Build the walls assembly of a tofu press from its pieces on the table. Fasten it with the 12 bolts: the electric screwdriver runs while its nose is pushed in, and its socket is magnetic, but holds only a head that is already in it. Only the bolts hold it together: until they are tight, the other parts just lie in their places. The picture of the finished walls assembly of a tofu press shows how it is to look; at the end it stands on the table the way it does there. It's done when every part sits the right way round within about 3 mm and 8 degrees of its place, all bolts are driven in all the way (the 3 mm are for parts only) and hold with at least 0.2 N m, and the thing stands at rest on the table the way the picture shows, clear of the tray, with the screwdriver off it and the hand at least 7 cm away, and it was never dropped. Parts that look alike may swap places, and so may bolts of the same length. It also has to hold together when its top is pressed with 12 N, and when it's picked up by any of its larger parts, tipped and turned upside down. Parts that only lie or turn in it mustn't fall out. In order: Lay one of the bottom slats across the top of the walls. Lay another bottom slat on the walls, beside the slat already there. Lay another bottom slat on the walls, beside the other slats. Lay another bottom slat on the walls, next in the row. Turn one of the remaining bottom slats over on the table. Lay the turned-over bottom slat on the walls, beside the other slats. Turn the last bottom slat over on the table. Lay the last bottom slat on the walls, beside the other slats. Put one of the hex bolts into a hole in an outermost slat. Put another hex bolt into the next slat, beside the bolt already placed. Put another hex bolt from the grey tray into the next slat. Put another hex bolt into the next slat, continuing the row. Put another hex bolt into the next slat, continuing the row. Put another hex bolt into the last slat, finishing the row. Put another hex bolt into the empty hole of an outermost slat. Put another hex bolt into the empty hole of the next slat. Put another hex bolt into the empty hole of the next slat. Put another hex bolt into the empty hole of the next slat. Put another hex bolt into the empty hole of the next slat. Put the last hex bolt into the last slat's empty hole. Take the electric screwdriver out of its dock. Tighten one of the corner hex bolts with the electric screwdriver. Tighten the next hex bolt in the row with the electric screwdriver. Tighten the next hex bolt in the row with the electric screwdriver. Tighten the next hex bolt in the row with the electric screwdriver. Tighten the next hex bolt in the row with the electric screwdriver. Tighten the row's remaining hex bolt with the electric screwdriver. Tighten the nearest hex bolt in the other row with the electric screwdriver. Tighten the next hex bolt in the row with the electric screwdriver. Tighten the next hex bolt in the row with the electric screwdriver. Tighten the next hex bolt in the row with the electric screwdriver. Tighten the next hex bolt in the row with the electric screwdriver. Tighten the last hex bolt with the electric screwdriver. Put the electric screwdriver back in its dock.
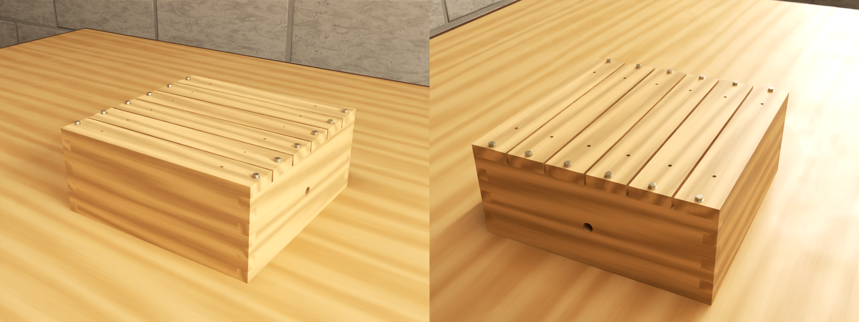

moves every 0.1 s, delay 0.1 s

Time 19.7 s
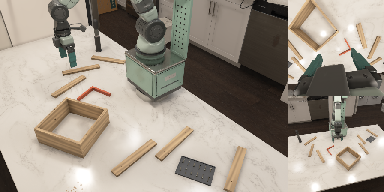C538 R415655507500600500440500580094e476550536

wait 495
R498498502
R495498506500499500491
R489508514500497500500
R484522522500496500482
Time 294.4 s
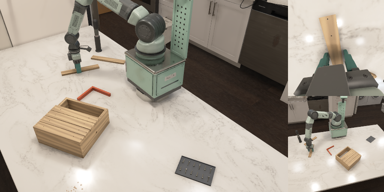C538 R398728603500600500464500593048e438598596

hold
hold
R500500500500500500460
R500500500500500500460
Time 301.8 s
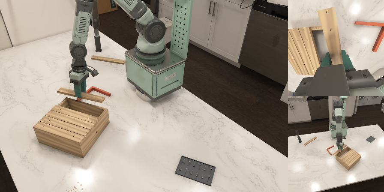C538 R424697497493599487531515594037e456564525

R502507461498506499500
R502509473498504499500
R502509487
R501509495
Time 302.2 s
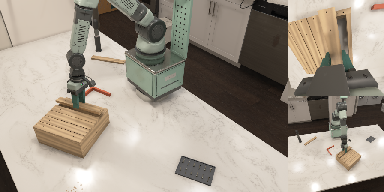C538 R424701483494599485539517591037e456569515

hold
hold
hold
hold
R500500500500501500500
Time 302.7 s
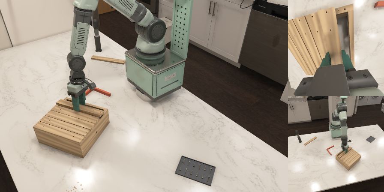C538 R424702482494599484538517591037e455571514

hold
hold
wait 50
R500501501500499500500
R499502501
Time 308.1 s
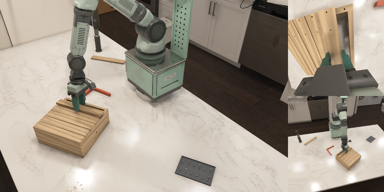C538 R424702482494599484539517591037e455571514

R499504501
R499504500
R500504500
R500503500
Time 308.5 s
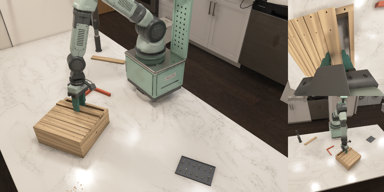C538 R424704482494599484538517591037e454572514

hold
hold
hold
R500503500
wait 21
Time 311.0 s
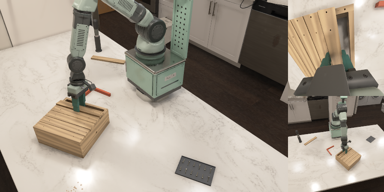C538 R424704482494599484538517591037e454572513

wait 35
R501503500500500500514
R501503500500500500509
hold
hold
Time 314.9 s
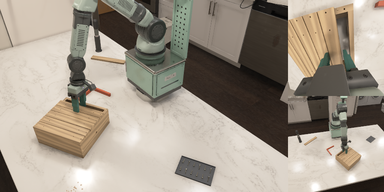C538 R424704482494599485538517591050e454572513

R500502501
R500501501
R501499501
R501498501
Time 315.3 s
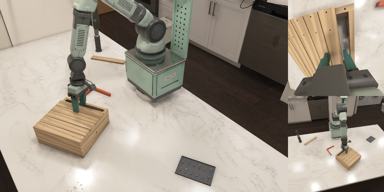C538 R424704482493599484538517591046e454572513

hold
hold
hold
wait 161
R499498501
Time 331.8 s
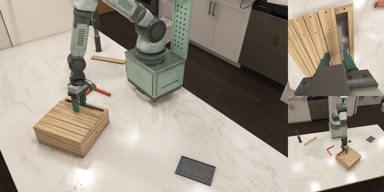C538 R424704482494599484538517591046e454572513

R498493504
R497490510501499500500
R494490523503499499500
R492492535505500499504
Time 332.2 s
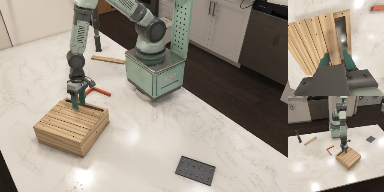C538 R424701485494599485538516591046e455570515

R492495547506500498500
R493497554507499497500
R493498555507499497500
R494498553507499496500
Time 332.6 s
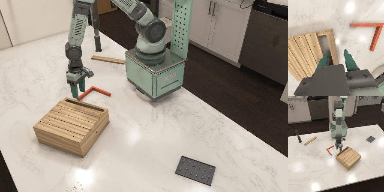C538 R420699509498600495537505593050e454566524

R494499553506499495500
R494499553506499494500
R495498553505499493500
R495497552505499493500
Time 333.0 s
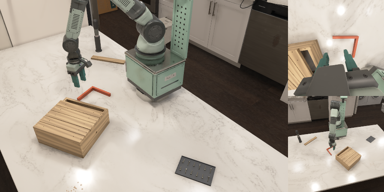C538 R418698528505600503536496593050e451566531

R495498551504499492500
R495498551503499492500
R494497552502499492500
R493497552501500491504e487509532
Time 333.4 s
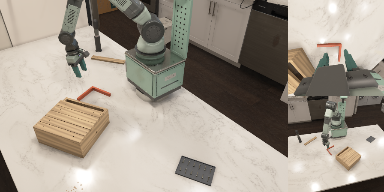C538 R417697551516598507534488593050e447568540

R493501550500500491500
R495504553499499491500
R497507553498499491500
R498509551497500492500
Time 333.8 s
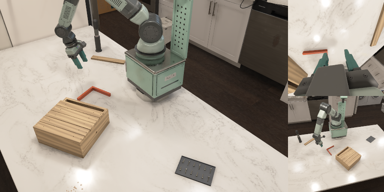C538 R415698573529595506531484594054e441573554

R499510551497500493500
R499511550497500493500
R498514550496501493503
R497516549495501494500
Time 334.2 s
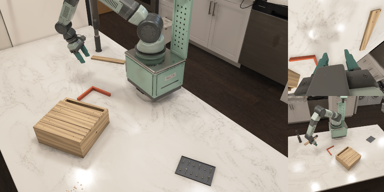C538 R414702594540592501529486595054e436582569

R498517549495500494494
R499517550495500495500
R499517548495500496500
R501518548495501496500
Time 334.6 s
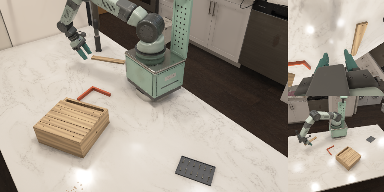C538 R414709616547588493529491595051e432597585

R504518547494501496500
R506518544494501496500
R507517539495500497500
R507515532496500498500
